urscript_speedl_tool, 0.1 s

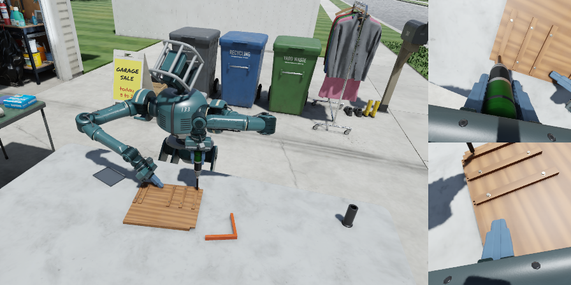R -226 900 1090, 68 70 -20, -27 0 -96, 0. L -43 735 1069, 0 100 0, -100 0 1, 35. Base. Camera 930, 2 51 86, 100 -4 0

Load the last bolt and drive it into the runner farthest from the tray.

speedl(in_tool([0.000, 0.000, 0.000, 0.00, 0.00, 0.00]), a=5) # right
rq_move(255) # right
speedl(in_tool([0.004, -0.002, 0.015, 0.00, 0.00, 0.00]), a=5) # left
rq_move(255) # left
set_base([0.000, 0.000, 0.00])
